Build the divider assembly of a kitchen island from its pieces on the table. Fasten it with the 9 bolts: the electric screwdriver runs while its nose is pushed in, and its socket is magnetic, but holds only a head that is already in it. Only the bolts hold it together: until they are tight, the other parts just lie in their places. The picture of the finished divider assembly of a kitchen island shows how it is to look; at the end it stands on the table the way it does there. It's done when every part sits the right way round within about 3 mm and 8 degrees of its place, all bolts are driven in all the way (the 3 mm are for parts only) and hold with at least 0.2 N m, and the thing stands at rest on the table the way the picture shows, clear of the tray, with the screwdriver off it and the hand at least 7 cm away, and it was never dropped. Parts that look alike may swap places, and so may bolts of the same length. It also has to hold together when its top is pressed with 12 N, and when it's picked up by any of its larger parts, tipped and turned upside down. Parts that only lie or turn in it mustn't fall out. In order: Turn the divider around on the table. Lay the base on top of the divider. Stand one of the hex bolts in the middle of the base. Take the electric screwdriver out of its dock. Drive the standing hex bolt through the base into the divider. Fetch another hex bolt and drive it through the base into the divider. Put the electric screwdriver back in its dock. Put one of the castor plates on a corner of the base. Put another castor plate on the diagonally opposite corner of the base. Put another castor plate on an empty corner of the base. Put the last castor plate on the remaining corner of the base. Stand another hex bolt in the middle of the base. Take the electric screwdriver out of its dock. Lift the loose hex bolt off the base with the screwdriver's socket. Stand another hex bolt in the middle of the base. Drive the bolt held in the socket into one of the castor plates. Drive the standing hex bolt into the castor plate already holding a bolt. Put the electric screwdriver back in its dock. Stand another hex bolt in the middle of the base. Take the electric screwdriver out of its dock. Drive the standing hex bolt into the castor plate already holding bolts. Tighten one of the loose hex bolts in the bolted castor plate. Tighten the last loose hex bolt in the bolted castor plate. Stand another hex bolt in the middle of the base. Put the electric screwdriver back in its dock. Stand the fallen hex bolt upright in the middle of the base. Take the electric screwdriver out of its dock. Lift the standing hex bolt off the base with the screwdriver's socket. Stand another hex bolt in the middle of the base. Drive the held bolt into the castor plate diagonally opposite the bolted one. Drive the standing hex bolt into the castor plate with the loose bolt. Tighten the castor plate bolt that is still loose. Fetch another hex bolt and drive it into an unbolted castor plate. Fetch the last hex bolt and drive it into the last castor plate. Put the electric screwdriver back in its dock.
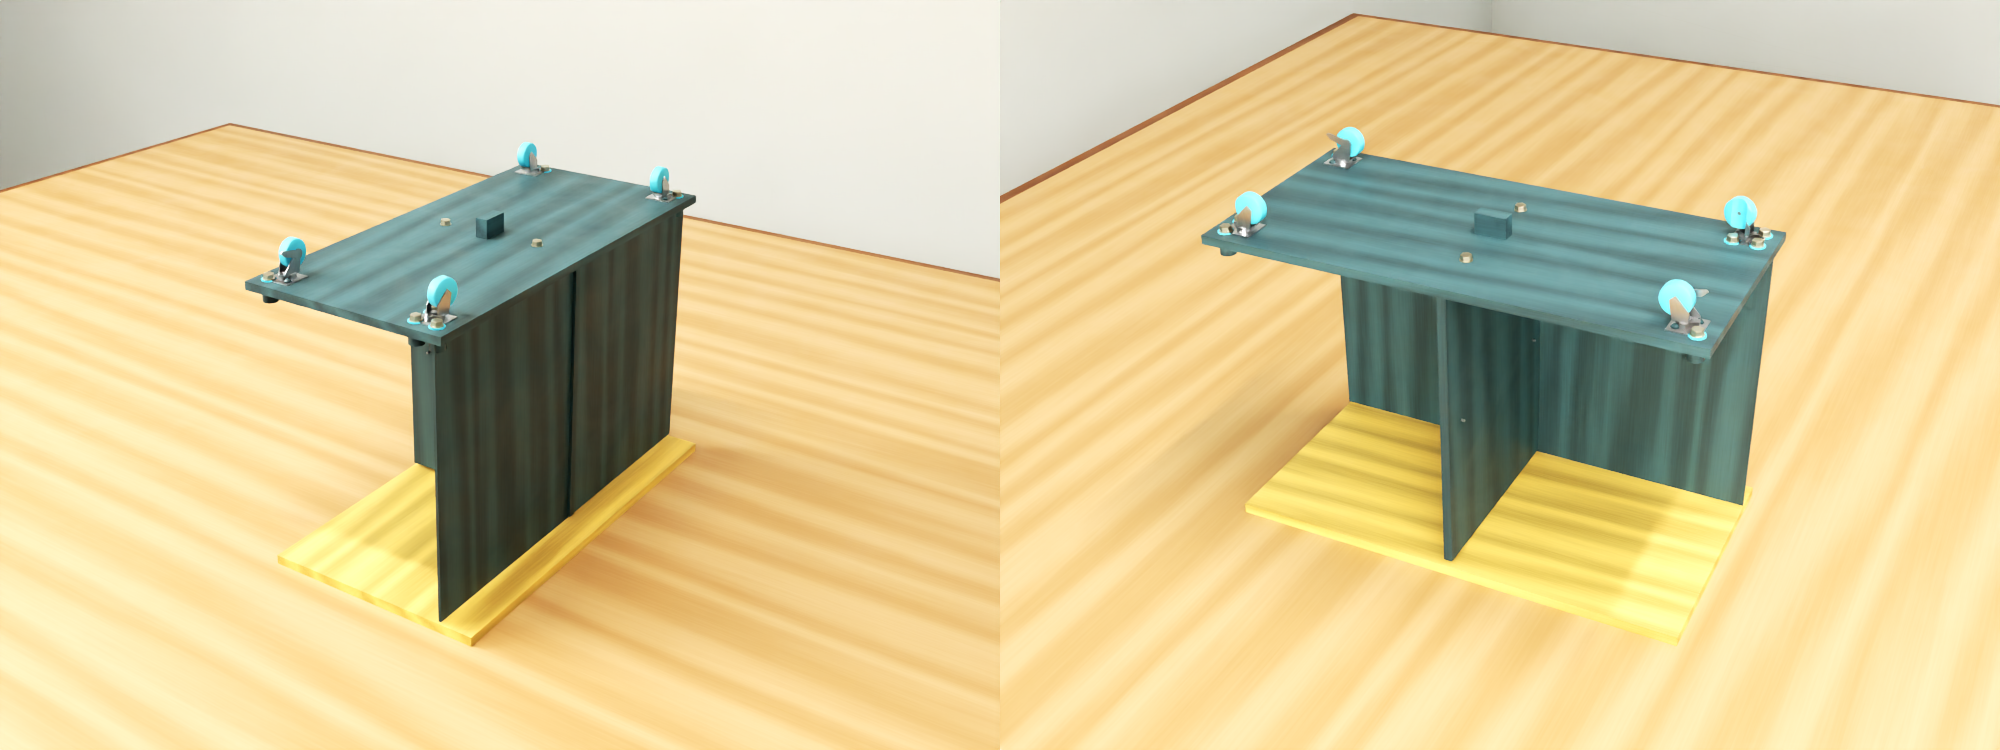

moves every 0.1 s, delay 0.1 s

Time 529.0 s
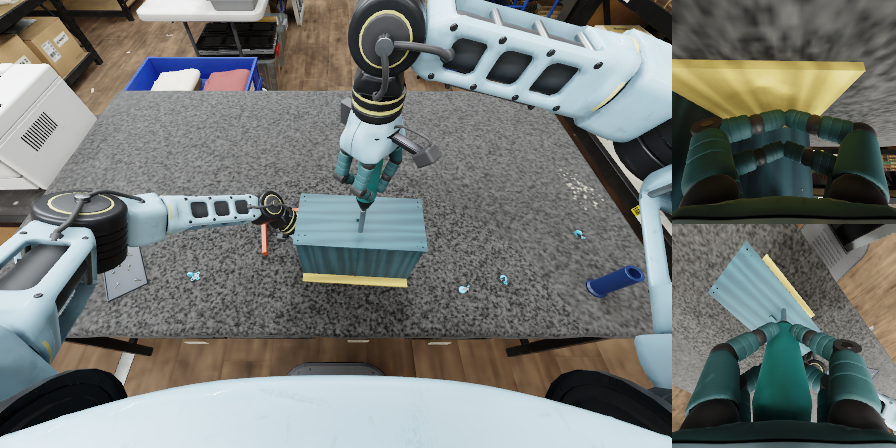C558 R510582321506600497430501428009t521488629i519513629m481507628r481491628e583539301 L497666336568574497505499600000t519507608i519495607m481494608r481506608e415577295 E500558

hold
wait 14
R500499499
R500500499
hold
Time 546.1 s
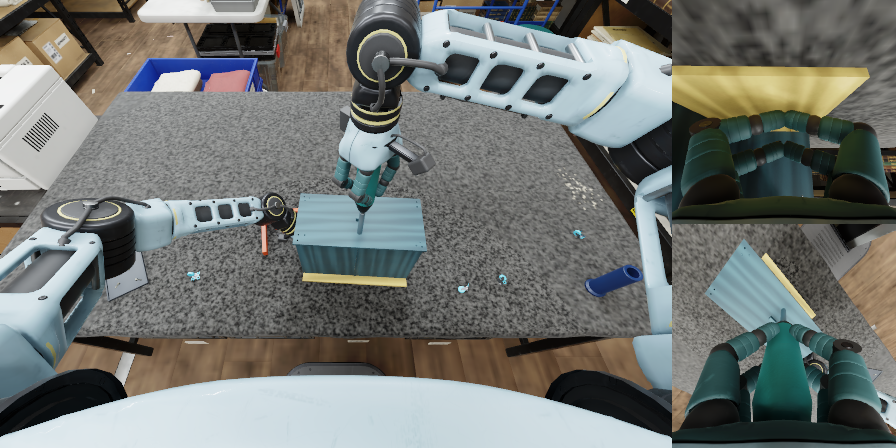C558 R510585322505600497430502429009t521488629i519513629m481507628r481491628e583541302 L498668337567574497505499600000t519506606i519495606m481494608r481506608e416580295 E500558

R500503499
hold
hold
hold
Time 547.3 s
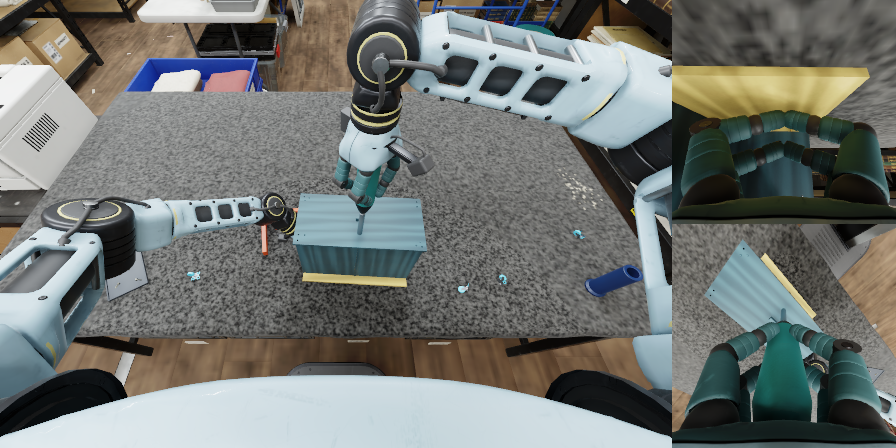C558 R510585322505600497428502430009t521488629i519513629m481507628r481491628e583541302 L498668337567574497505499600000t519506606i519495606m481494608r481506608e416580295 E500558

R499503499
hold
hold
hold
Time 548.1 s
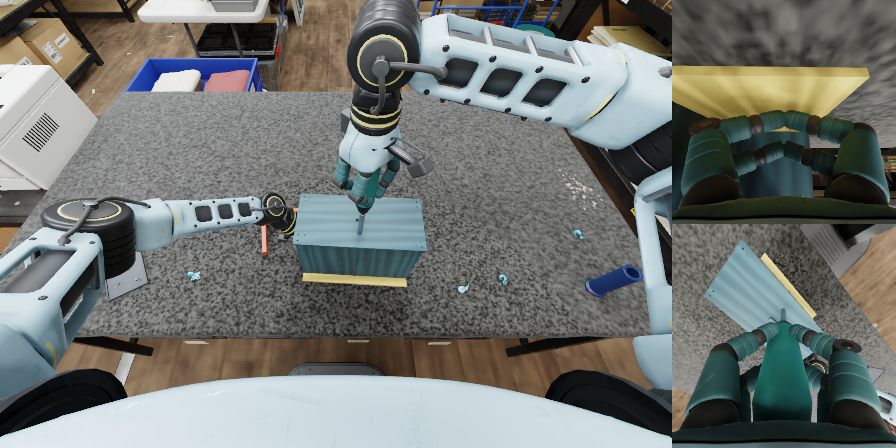C558 R510586322505600497428502431009t521488629i519513629m481507628r481492628e583541302 L498668337567574497505499600000t519506606i519495606m481494608r481506608e416580295 E500558

hold
hold
hold
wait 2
R499500500
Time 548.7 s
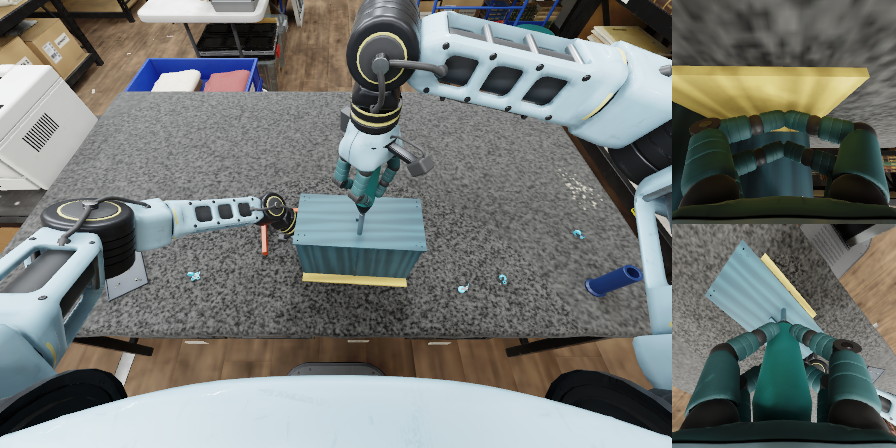C558 R510585322505600497428502431009t521488629i519513629m481507628r481492628e583541302 L498668337567574497505499600000t519506606i519495606m481494608r481506608e416580295 E500558

R499493499500499500500
R499483500499497500500 L498504498499500499500
R503472501 L493499498
R511464502 L486493498
R525463504e518479488 L477489499
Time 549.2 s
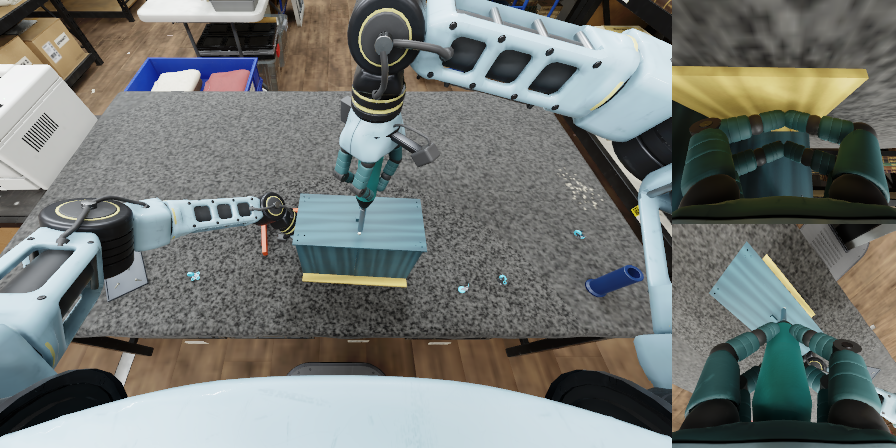C558 R510580322505600497430501429009t521488629i519513629m481507628r481492628e583539301 L497668337567574497505500600000t519506607i519495607m481494608r481506608e415579294 E500558

R539465505 L471486501
R553474507e538487477 L461483500
R563484509 L450482500t500497498
R569492512 L444480501
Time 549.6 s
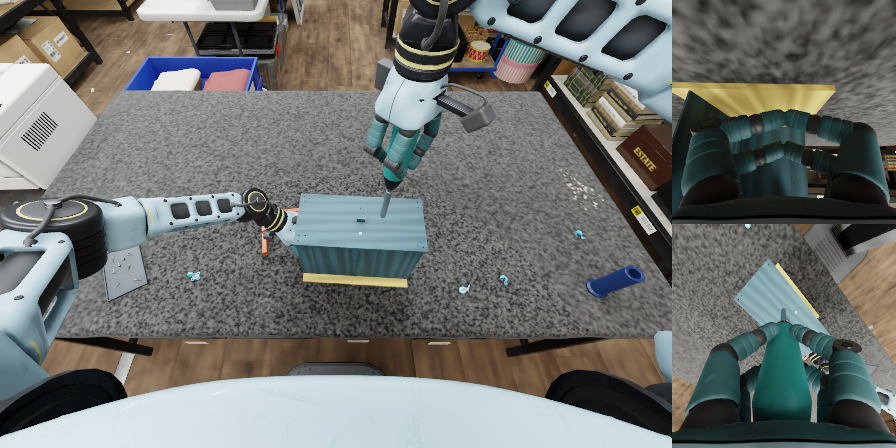C558 R523570324505600497430501429009t521488629i519513629m481507628r481492628e591534297 L487663337568574497505500600000t519507608i519495608m481494608r481506608e409576292 E500558

R571497514 L442480501
R571498515 L451476501500501510500t500498499i500503498m500503498r500497498
R571499514 L462473500501501523500t500501500i500499500m500499500r500501500
R569499513 L475469500501501535500t500504501i500495501m500495501r500505501
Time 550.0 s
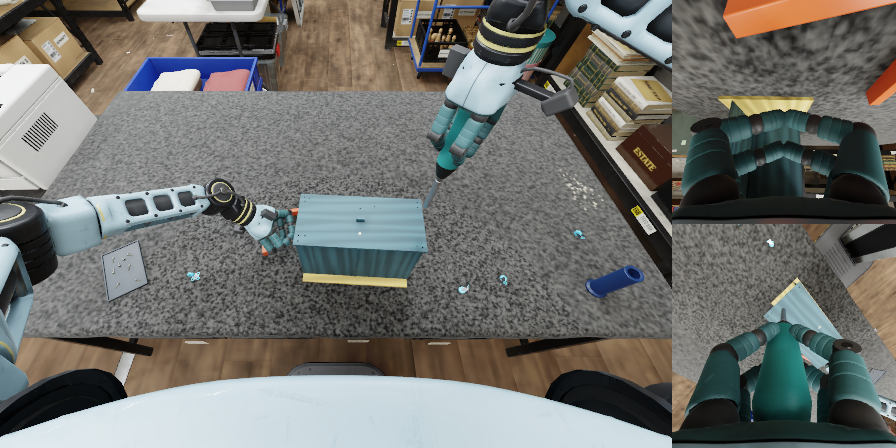C558 R545569329505600497430501429008t521488629i519513629m481507628r481492628e604536287 L470657337564577497505500600000t519507608i519495608m481494608r481506608e397571286 E500558

R568499513 L484468500502500541500t500504501i500495501r500505501
R559499511 L489472501502500539500t500504501i500495501m500495501r500505501
R546498507 L492477502503500532500
R529498504 L494485501502500522500
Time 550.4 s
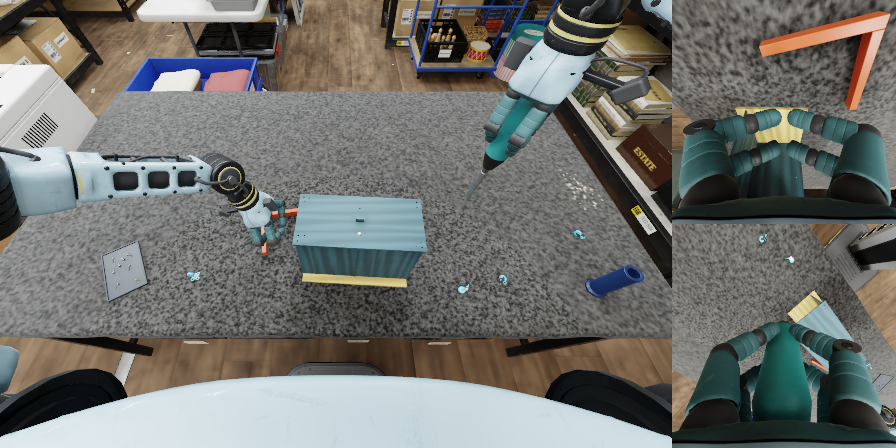C558 R565569333505600496430501429008t521488629i519513629m481507628r481492628e612538279 L462649337529596498506500600005t519511609i519490609m481489609r481511609e398554292 E500558

hold
hold
hold
L499499500
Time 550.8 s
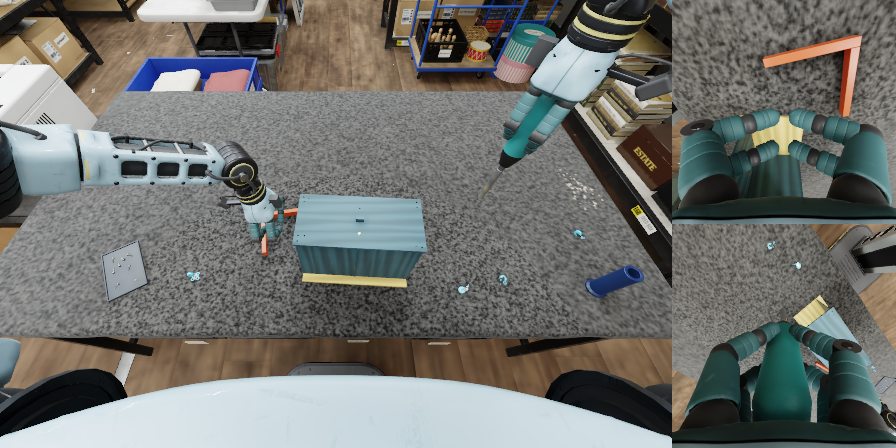C558 R570569334505600496430501429008t521488629i519513629m481507628r481492628e614539276 L461646338516599500506500600007t519512609i519488609m481488609r481512609e403548296 E500558

R500499498
hold
hold
hold
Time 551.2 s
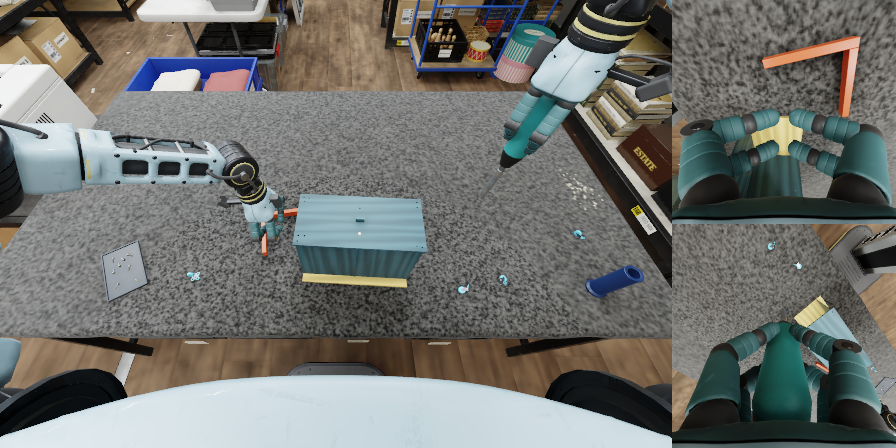C558 R571569334505600496430501429008t521488629i519513629m481507628r481492628e614539276 L461646338515599499506500600007t519512609i519488609m481488609r481512609e403547296 E500558

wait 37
L492500497500496500500
L480501494500491500500e484504489
Re499497500 L464501490500484500500
L450501486500478500500e461507469
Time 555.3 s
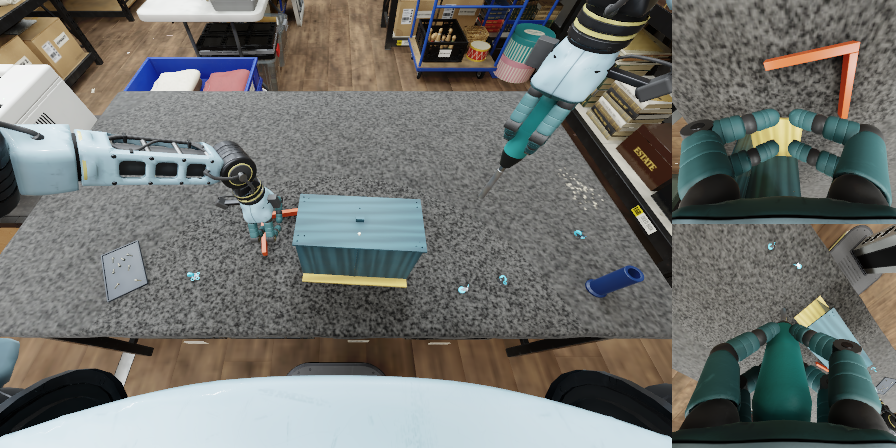C558 R571569334505600496430501429008t521488629i519513629m481507628r481492628e614539276 L459646338515599500502500600007t519512609i519488609m481488609r481512609e402547295 E500558

L440501484500473500500
L434502483500470500500
L431503482500469500500e460509451
Re500496501 L430504482500469500500
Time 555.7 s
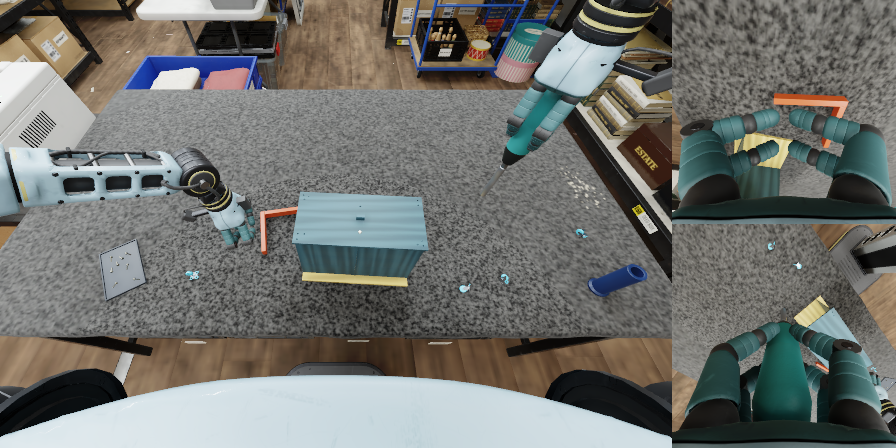C558 R571567334505600496430501429008t521488629i519513629m481507628r481492628e614537276 L442645334515599504475499597007t519512609i519488609m481488609r481512609e389547284 E500558

L430505481500469500500e469509449
Re501493500 L431503482500469500500
L431504481500469500500e479506453
L431502483500469500500
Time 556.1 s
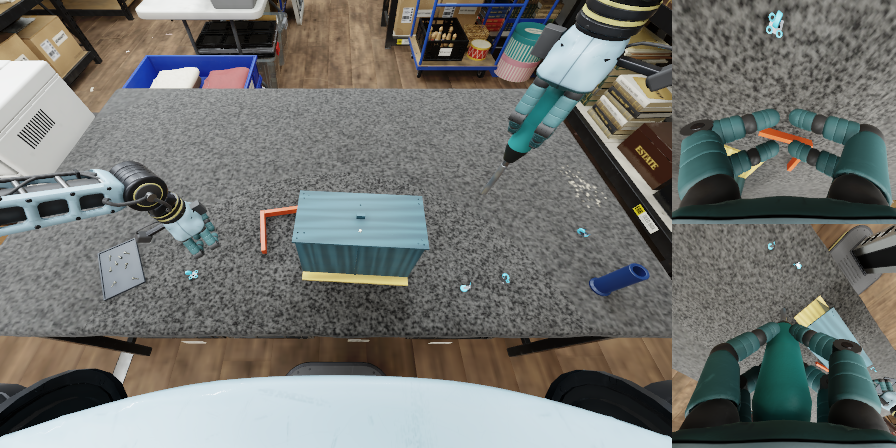C558 R571566334505600496430501429008t521488629i519513629m481507628r481492628e614536276 L419645328513599509444499583007t519512609i519488609m481488609r481512609e378548267 E500558

L431505482500469501500e487505460
R500498499 L432506483500469501500
L433510484500474501500
L435515485500481501500
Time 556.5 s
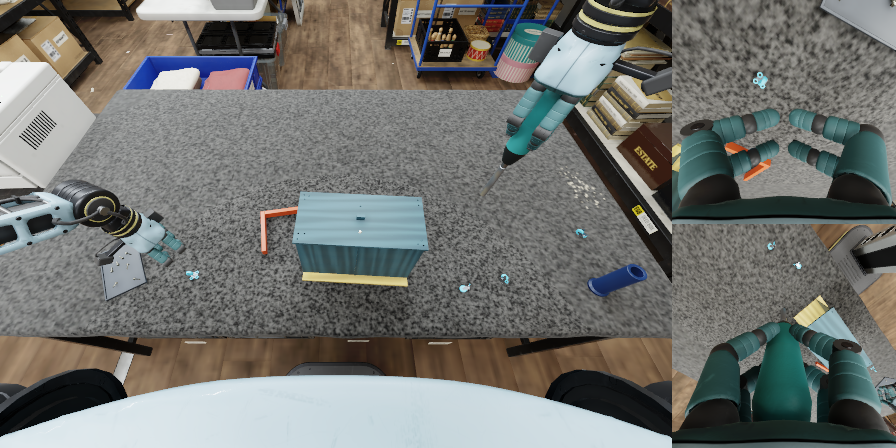C558 R571567334505600496430501429008t521488629i519513629m481507628r481492628e614537276 L397647324509599514419499559007t519512609i519488609m481488609r481512609e373550253 E500558

L436521485500489501500
L436525486
L440528486
L446529487
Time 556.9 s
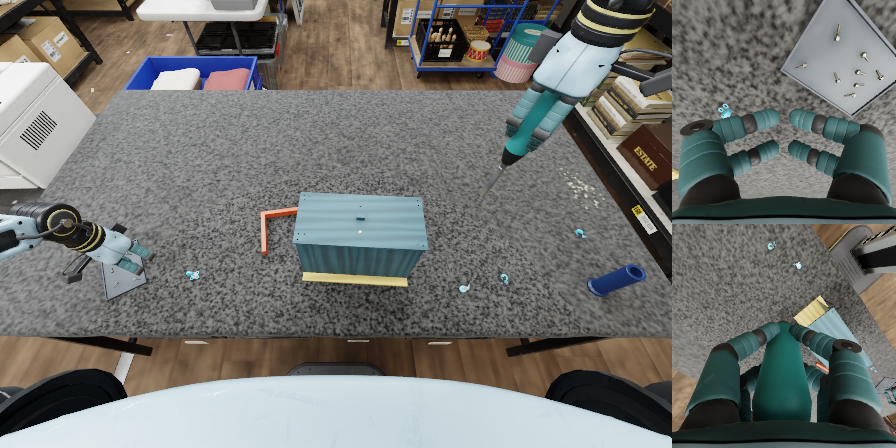C558 R571567334505600496430501429008t521489629i519513629m481507628r481492628e614537276 L377654319507599514411500545007t519512609i519488609m481488609r481512609e372552249 E500558

L460530490
L477529494
L490523497
L498514499
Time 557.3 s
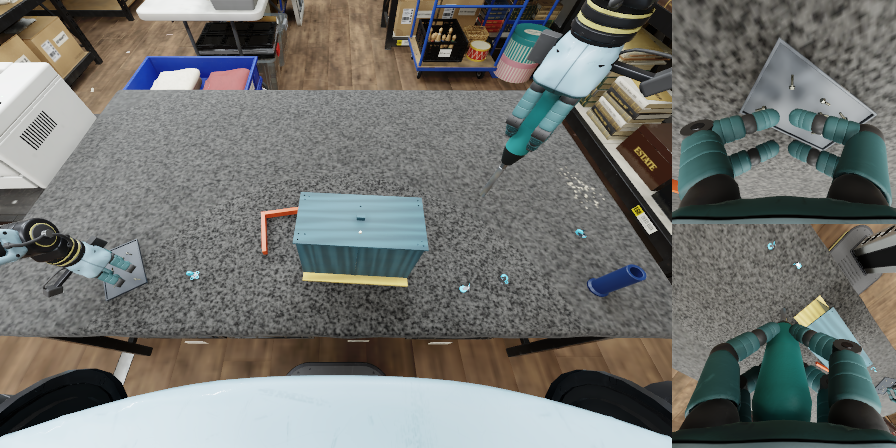C558 R571567334506600496430501429008t521489629i519513629m481507628r481492628e614537276 L363664316507599514410500545007t519512609i519488609m481488609r481512609e374554254 E500558

L500506499
hold
hold
hold
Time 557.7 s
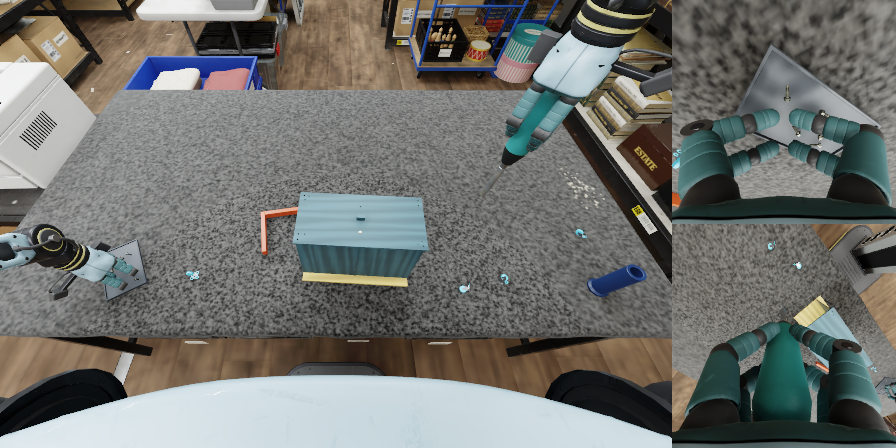C558 R571567334506600496430501429008t521489629i519513629m481507628r481492628e614537276 L362667316506599515411499545007t519512609i519488609m481488609r481512609e374555256 E500558

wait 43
L499501499
L496504499500501500500
L496506498
L497508498501501499500
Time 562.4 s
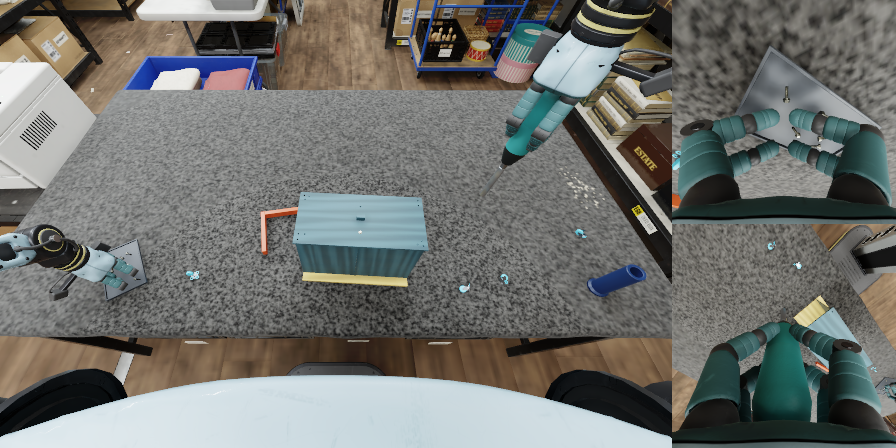C558 R571567334506600496430501429008t521489629i519513629m481507628r481492628e614537276 L361668316506599515411499545007t519512609i519488609m481488609r481512609e374556257 E500558

L499507498501501499500e502508502
L499506498
L500504498500501500500
hold
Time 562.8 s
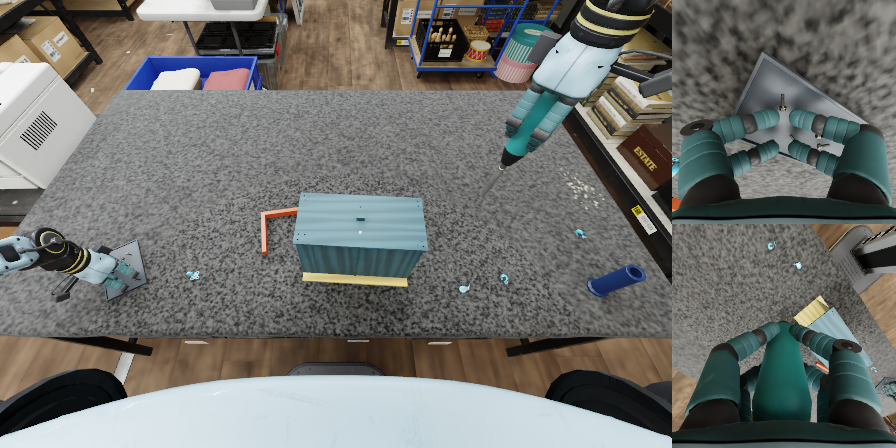C558 R571568334506600496430501429008t521489629i519513629m481507628r481492628e614537276 L361671316507599515411500546007t519512609i519488609m481488609r481512609e375558257 E500558

hold
hold
Li500499501
Lt500501501
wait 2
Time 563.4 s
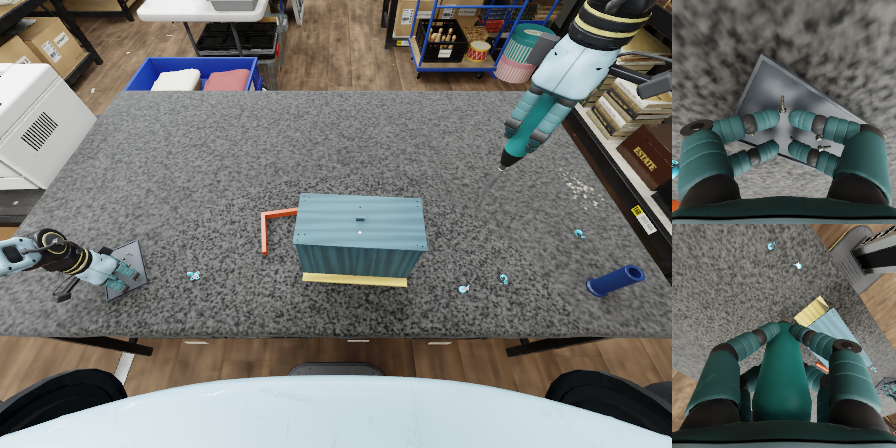C558 R571568334505600496430501429008t521489629i519513629m481507628r481492628e614537276 L360671316507599515411499546007t518512608i519488608m481488609r481512609e375559258 E500558

hold
Li500498501
Lt500502501
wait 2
Li500498502
Lt500502502
hold
L500500498502500502500
L500500497504498507500
L500499497507497512500i500498502e495496485
L500499498508496515500
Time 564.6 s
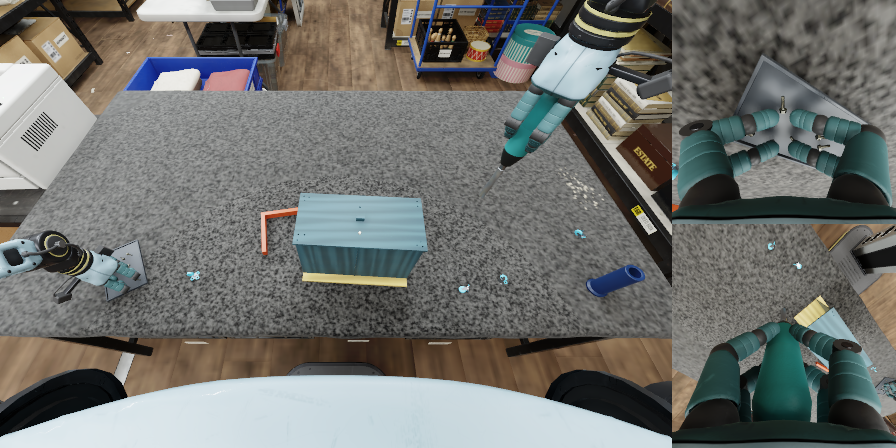C558 R571568334505600496430501429008t521489629i519513629m481507628r481492628e614537276 L360671315503599516411495546008t518513609i519488609m481488609r481512609e375558257 E500558

L501498499510496517500
L502497500510496517500t500499500
L502497501510497515500t500499499
Li500498503
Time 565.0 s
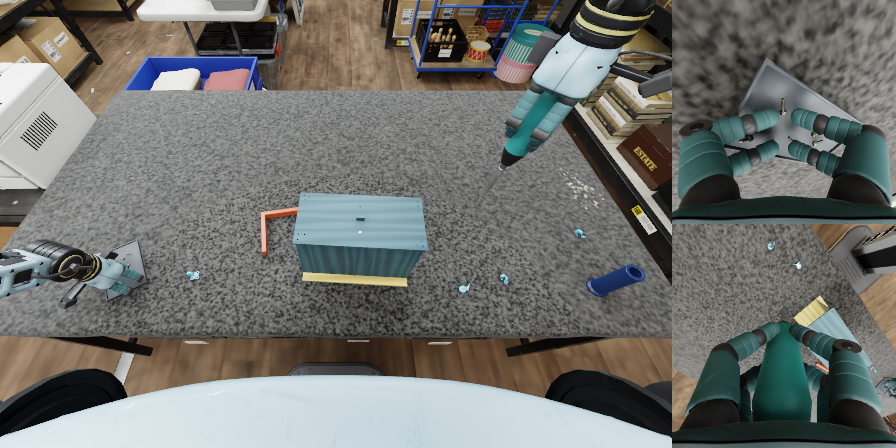C558 R571568334506600496430501429008t521489629i519513629m481507628r481492628e614537276 L359670315484596525412475540009t518513610i519488609m481488609r481512609e373557252 E500558

Lt500499499
hold
Li500498502
hold
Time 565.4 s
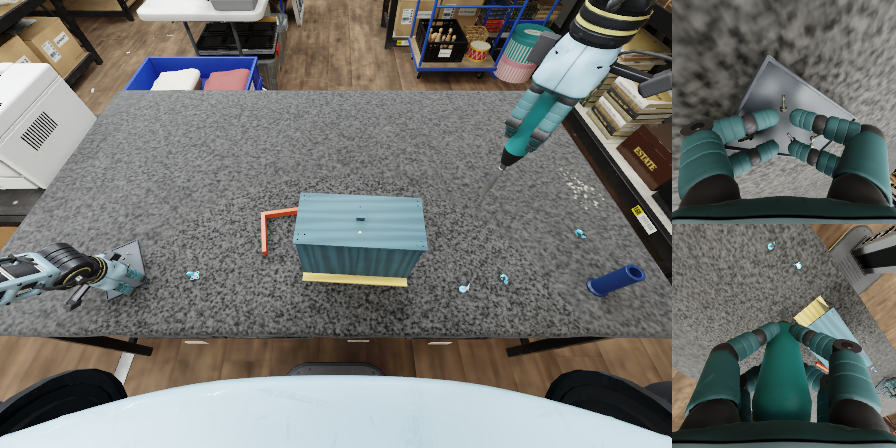C558 R571568334506600496430501429008t521489629i519513629m481507628r481492628e614537276 L359670316478593529413468538008t518512609i519488610m481488609r481512609e373556251 E500558

hold
hold
Li500498501
hold
hold
hold
hold
hold
hold
hold
hold
hold
hold
hold
Li500498501
hold
hold
hold
Li500498501
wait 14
Li500499501
hold
hold
hold
hold
hold
hold
hold
hold
L501499498
hold
hold
hold
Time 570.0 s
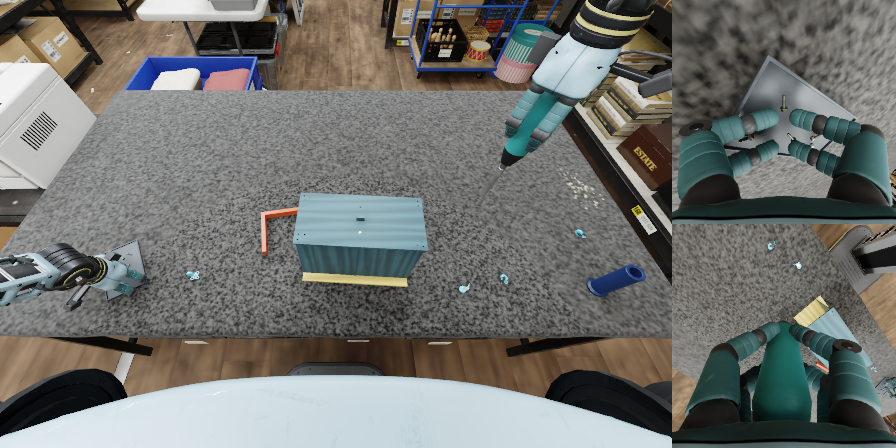C558 R571568334506600496430501429008t521489629i519513629m481507628r481492628e614537276 L359670316478593529413468538008t518512609i519488609m481488609r481512609e373556251 E500558

hold
hold
hold
Li500500501
hold
hold
hold
Li500499500
Li500500499
L500500499
hold
hold
L500499499
hold
hold
hold
hold
hold
hold
hold
hold
hold
hold
hold
L501499499
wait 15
L500498499
hold
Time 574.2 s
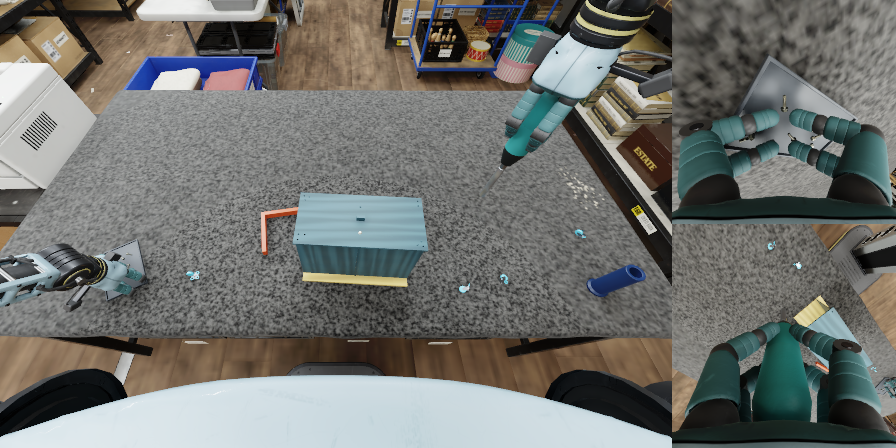C558 R571568334506600496430501429008t521489629i519513629m481507628r481492628e614537276 L359670316478593529413468538008t518512609i519488609m481488609r481512609e373556251 E500558

hold
hold
hold
hold
hold
hold
hold
hold
hold
hold
L501500499
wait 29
Lt500498500i500502500m500503500r500497500
Lt500495500i500505500m500505500r500495500
Lt500495500m500505500r500495500
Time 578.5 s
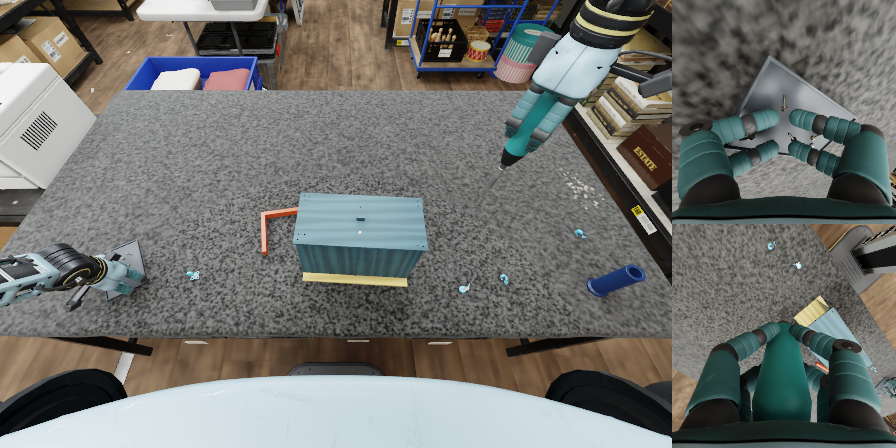C558 R571568334506600496430501429008t521489629i519513629m481507628r481492628e614537276 L359670316478593529413468538007t518512609i519488609m481488609r481512609e373556250 E500558

Lt500495500i500505500m500505500r500495500
Lt500496500i500505500m500505500r500496500
Lt500498499i500502499m500503498r500497498
Lt500498498i500503498m500503497r500497497
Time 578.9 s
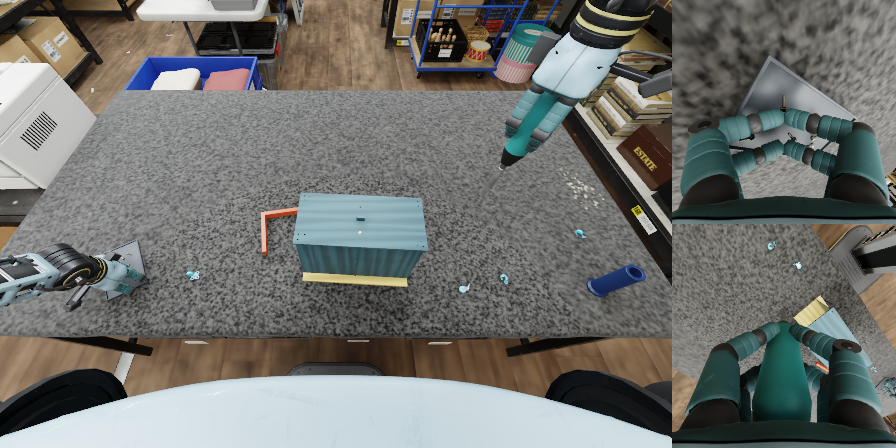C558 R571568334506600496430501429008t521489629i519513629m481507628r481492628e614537276 L359670316478593529413468538000t518506610i519493609m481493610r481507610e373556250 E500558

Lt500498498m500503497r500496497
hold
hold
hold
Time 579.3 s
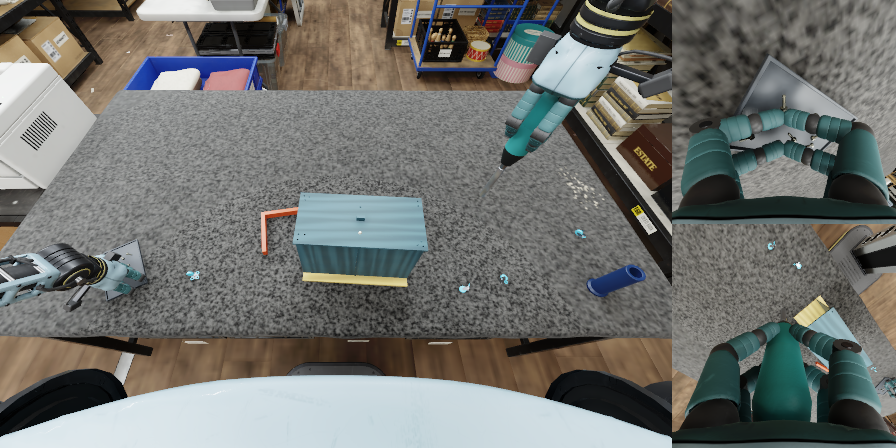C558 R571568334506600496430501429008t521489629i519513629m481507628r481492628e614537276 L359670316478593529413468538000t519506609i519493609m481494609r481506609e373556250 E500558

hold
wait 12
Lt500497498i500505497m500505497r500495497
Lt500496497i500506496m500506496r500494496
L500499500
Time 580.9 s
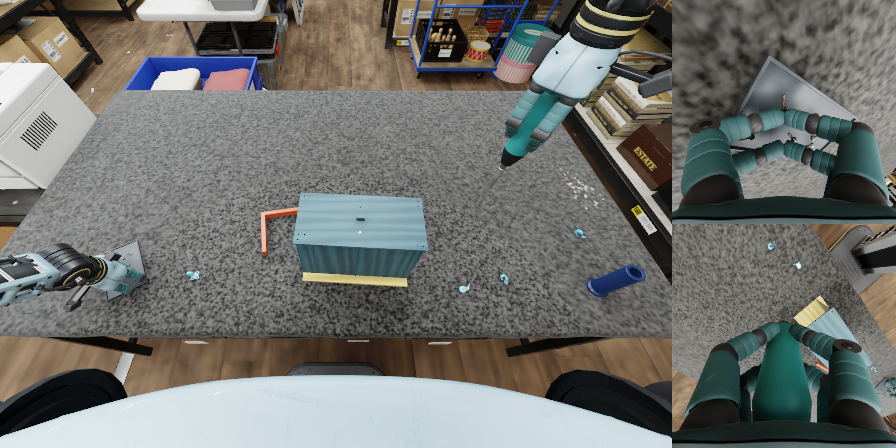C558 R571568334506600496430501429008t521489629i519513629m481507628r481492628e614537276 L359670316478593529413468538000t519506609i519493609m481494609r481506609e373556250 E500558

L500498500m500506496r500494496
L500496500
L501494499
L501491500
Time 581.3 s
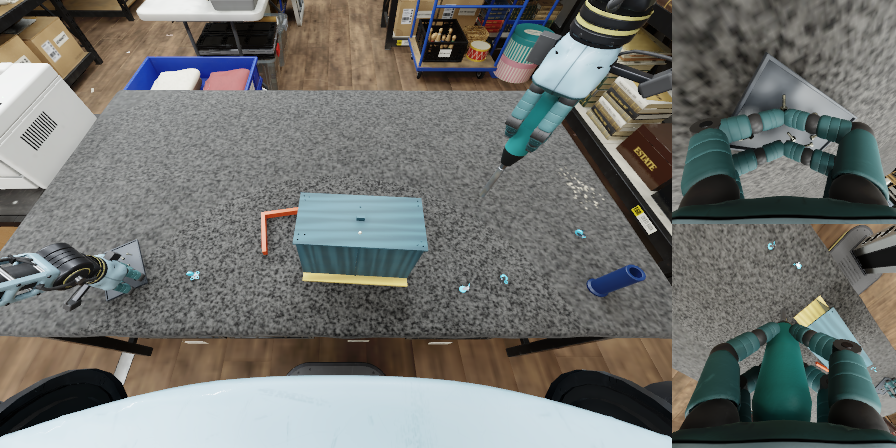C558 R571568334506600496430501429008t521489629i519513629m481507628r481492628e614537276 L359669316478593529413468538000t519506609i519494609m481494609r481505609e373556250 E500558

L502487502
L504486507
L508486513
L508489514
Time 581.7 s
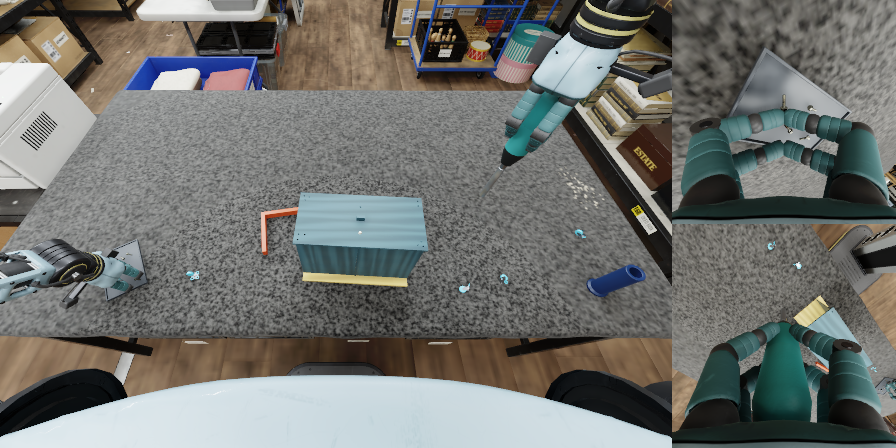C558 R571568334506600496430501429008t521489629i519513629m481507628r481492628e614537276 L360666317478593529413468538000t519506609i519494609m481494609r481505609e373555249 E500558

L506493510
hold
hold
L501498499
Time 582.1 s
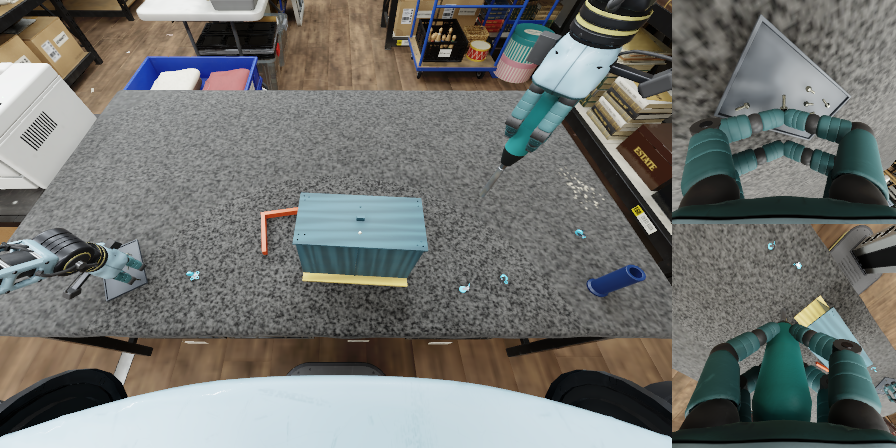C558 R571568334506600496430501429008t521489629i519513629m481507628r481492628e614537276 L362663321478593529413468538000t519506609i519494609m481494609r481505609e373555250 E500558

hold
hold
hold
hold
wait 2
